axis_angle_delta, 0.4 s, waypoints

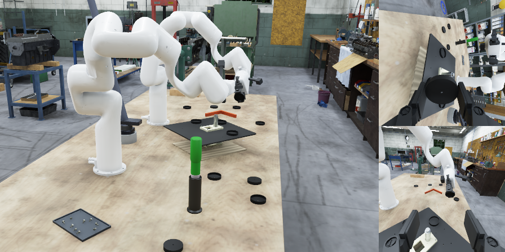R 459 -49 303, -1 100 -8, 100 1 7, 73. L 506 230 209, 0 -90 -43, -29 -42 86, 51. Camera 630 -1581 596, -19 94 -29, 98 21 2

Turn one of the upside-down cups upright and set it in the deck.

right position: 1.2 1.4 -1.2; rotation: 0.74 0.66 -0.14 5.5; gripper: 7.2
left position: -2.2 -11.2 5.1; rotation: -0.84 0.53 0.14 25.2; gripper: 4.2
